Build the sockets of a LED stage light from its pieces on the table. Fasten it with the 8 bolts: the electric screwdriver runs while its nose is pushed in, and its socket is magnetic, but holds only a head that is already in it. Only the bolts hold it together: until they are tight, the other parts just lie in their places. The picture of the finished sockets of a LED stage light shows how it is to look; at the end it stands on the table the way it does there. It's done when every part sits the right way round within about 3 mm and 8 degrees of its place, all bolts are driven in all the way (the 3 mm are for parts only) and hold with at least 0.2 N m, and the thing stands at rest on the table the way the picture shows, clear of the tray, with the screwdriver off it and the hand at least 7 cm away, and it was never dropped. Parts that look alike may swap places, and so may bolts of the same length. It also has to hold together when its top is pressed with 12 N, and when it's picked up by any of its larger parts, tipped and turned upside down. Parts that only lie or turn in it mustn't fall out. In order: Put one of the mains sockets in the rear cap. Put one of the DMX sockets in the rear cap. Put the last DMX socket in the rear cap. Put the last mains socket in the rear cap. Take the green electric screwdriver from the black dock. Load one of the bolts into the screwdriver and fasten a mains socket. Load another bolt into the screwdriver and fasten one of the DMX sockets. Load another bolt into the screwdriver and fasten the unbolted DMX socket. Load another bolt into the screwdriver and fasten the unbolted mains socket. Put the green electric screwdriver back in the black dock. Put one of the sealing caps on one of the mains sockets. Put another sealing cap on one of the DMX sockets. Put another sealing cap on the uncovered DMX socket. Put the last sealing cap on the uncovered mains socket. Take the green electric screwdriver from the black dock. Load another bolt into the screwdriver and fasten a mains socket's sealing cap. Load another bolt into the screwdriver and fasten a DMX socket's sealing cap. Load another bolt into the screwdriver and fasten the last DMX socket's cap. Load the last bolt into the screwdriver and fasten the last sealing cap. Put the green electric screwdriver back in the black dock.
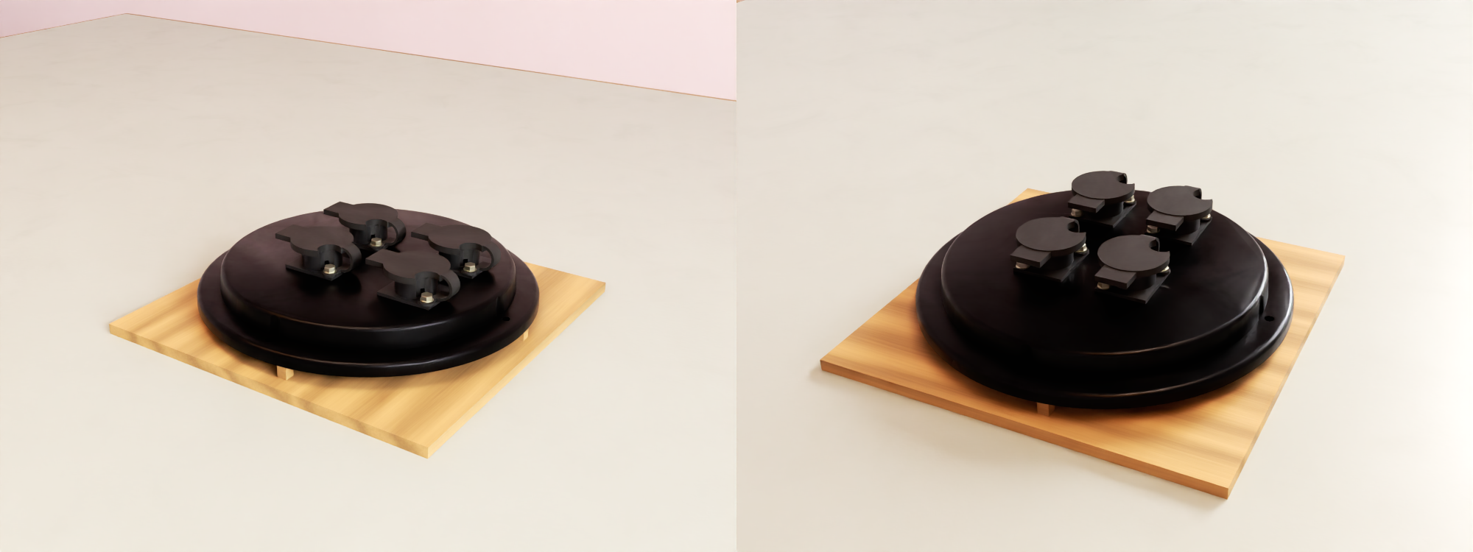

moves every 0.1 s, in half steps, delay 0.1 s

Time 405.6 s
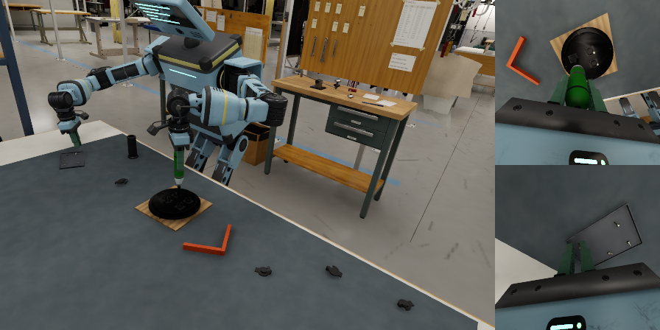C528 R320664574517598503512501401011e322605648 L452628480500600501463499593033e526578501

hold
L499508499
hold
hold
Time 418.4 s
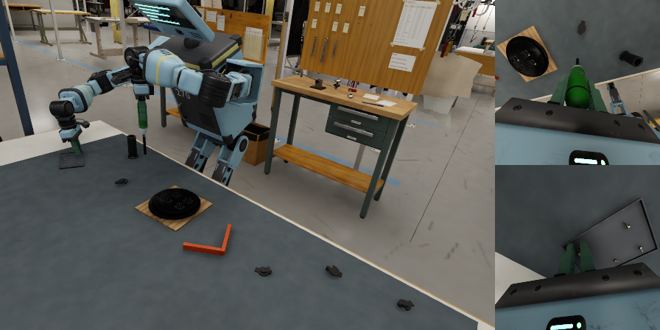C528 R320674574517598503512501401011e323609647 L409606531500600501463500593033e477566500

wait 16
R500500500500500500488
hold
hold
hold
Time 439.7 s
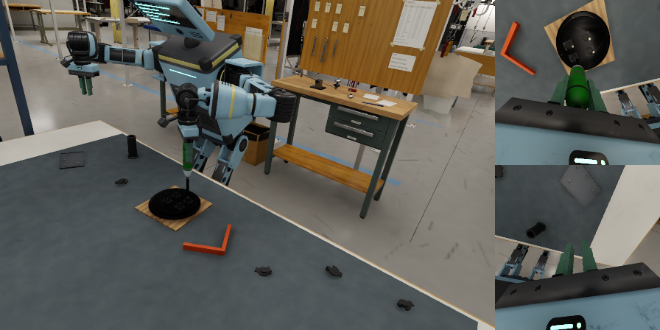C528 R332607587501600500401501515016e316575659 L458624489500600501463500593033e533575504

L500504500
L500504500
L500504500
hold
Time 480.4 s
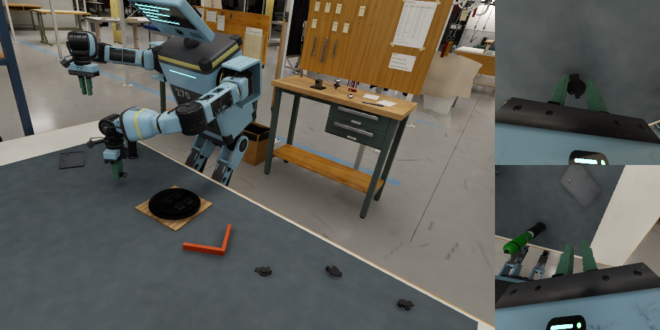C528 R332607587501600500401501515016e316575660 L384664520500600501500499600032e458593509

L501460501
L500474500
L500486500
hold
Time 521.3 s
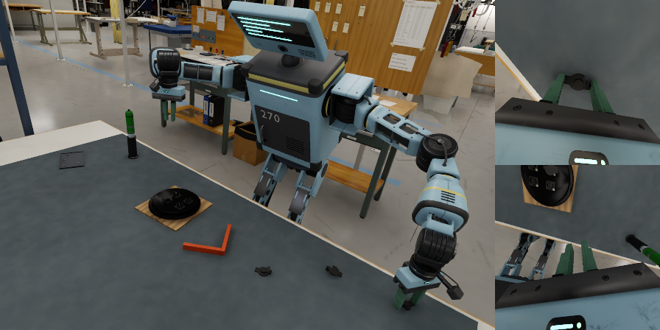C528 R434607531501600500401501514016e417575603 L625676393500600500404500473047e649587459

L500494500
L500484500
R501502499499500499500 L501468501
R507504495496498496500 L500456503
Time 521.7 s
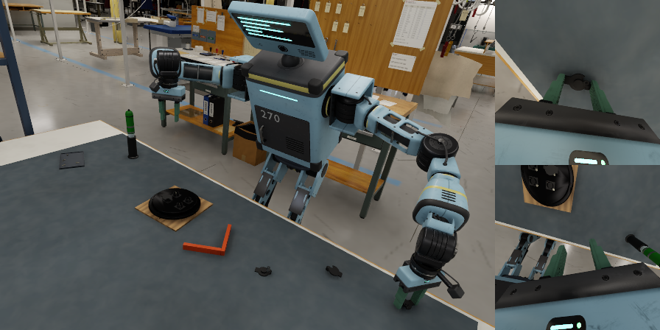C528 R434607531501600500401501514044e417575603 L625673394500600500404500474047e651586459

R515508487491494489500 L492446506503502503500
R524514476485492481500 L481440512505504507500
R535524464475488471500 L461444522508506510500
R546530455466484463500 L446452532510508512500
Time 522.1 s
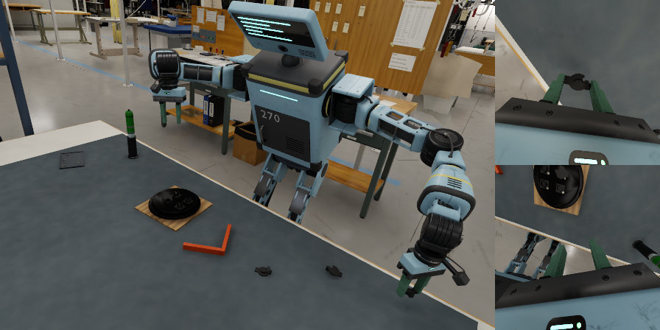C528 R438609527512599491401513508044e417578605 L622661396497600502403498475047e654582462

R554532447458482457500 L428466543512510516500
R558532442453480454500 L419480550515512522500
R558530442448482456500 L416484553515514525500
R558528442447484457500e511552518 L418482555515514525500
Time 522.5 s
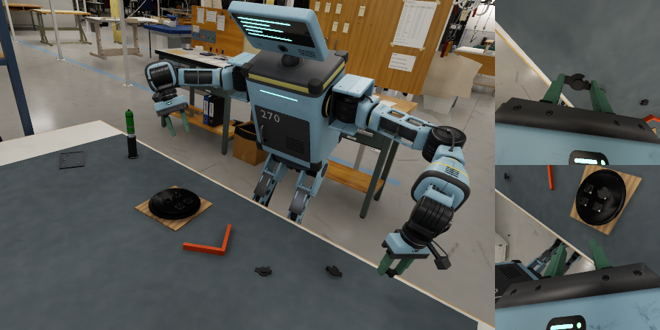C528 R450617515545582465411543485044e419589610 L606654405484598513402486483047e655582462

R560528444444484457500 L415484555515514525500
R558528445444486457500 L411486556515514528500
R554528444444490460500 L412486558514514526500
R551524441445494463500 L413482553513514528500
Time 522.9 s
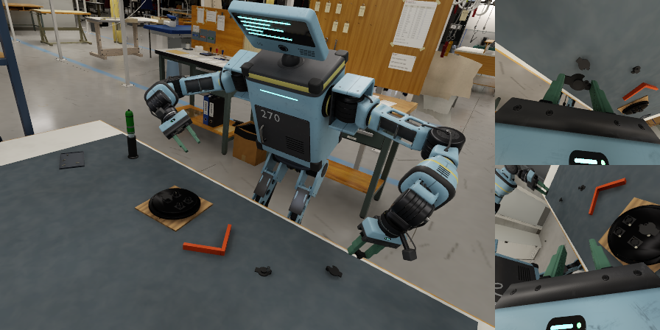C528 R463623503571544446431557455044e423605609 L587650418468591526405469491047e653583461

R550522445452496467500 L413482553513514528500e484502488
R550520451461498472500 L412482552513512528500
R548514460469500480500e542568466 L412480549511510529500
R545510468481500488500 L413480551511510529500
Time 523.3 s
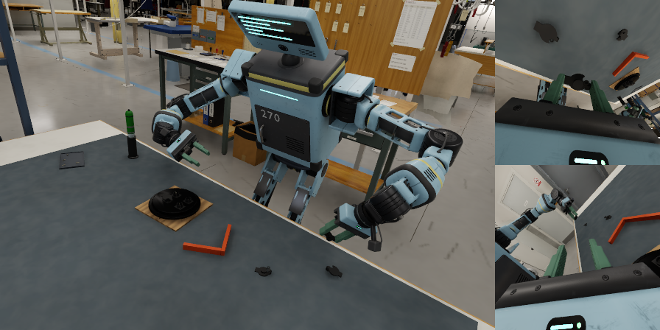C528 R474627491579506439446552434044e433625601 L567646430453580538413451496047e649584458

R533504479491500495500 L415476552508512529500
R519502485 L416478553508512529500e475512486
R508502494 L416482553508510529500
L415484552508508529500
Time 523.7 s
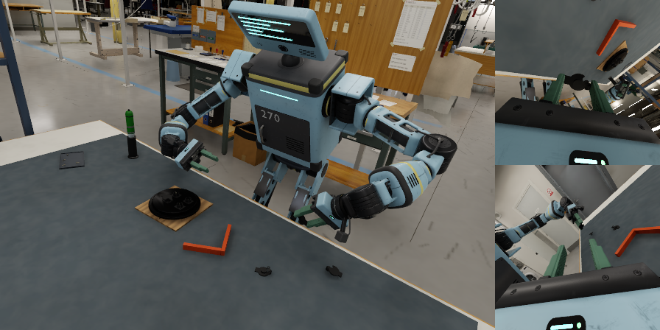C528 R480628487579499439447550431044e436628598 L548642442441565548426433499047e643588455

L413482553510508531500
L412482552510508531500
L413482551507506531500e457530485
L414482549507506531500
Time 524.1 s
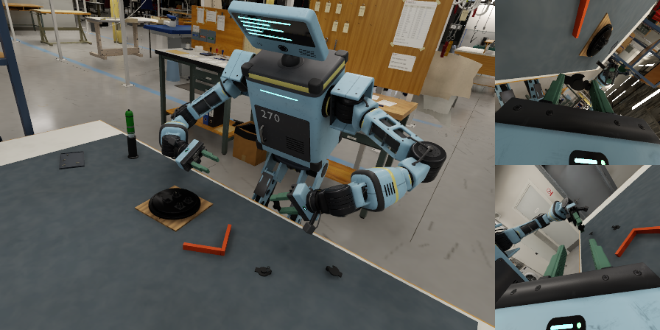C528 R480628487579500439447550431044e436628598 L529638453431546556443418498047e635595452

L416480550507504531500
L415478552506504532500e450558501
L416476553506504532500e448572509
R501500499 L417476552507502531500e444580517
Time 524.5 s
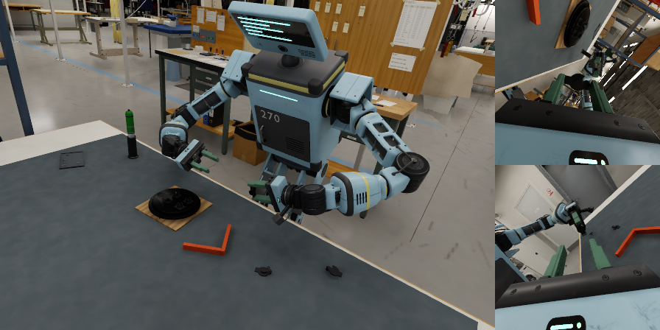C528 R480628487579500439447550431044e436628598 L510633465425526560465407496047e623607452

L422476550506502529500
L426478549505502527500e439568525
L437482540504500522500
L450490531504498517500
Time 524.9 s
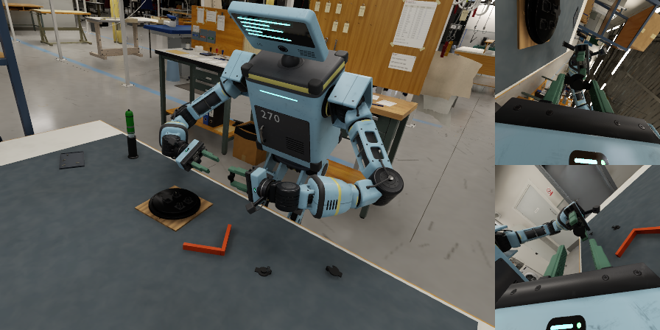C528 R481628487579500439447550431044e436628597 L493628476422507563485401492047e610622456

L467494521502498510500
L481498515502500504500
hold
hold
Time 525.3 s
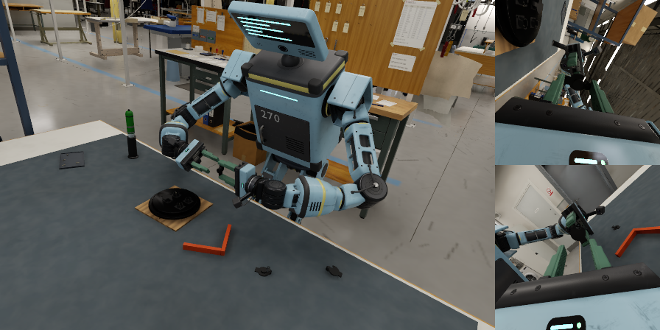C528 R481628487579500439447550431044e436628598 L486627480422500562492401490047e606625458

hold
hold
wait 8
R501500499
R505500491499500501500
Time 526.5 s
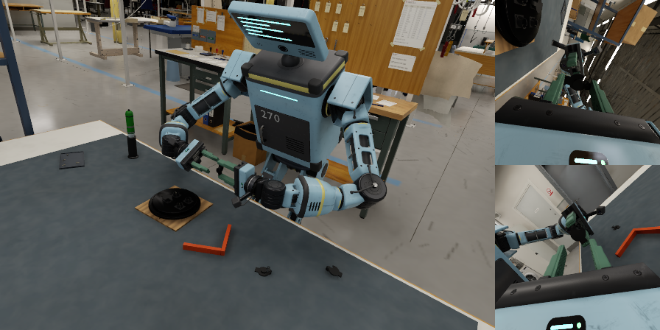C528 R481628487579500439447550431044e436628597 L486627480422501562492401490047e606625458

R512500484
R520498478500500503500
R524498476
R524498476500500503500
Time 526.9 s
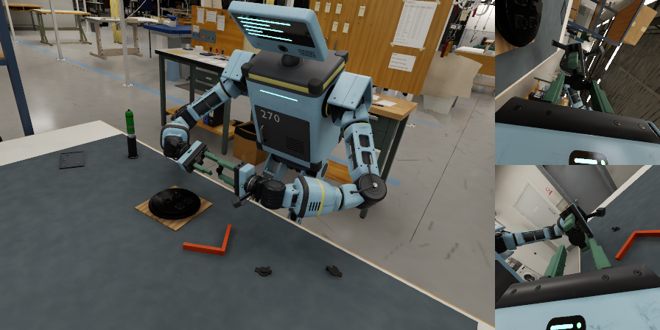C528 R485628482579501439447549431044e437629593 L486627480422501562492401490047e606625458

R519500479
R512500487
R505500494
L499500501
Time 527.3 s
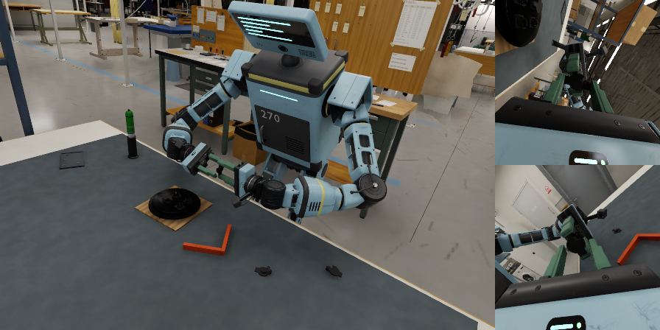C528 R488628479579501439446548431044e438629590 L486627480422501562492401490047e606625458

hold
R500500500500500500460
R500500500500500500460
R500500500500500500460
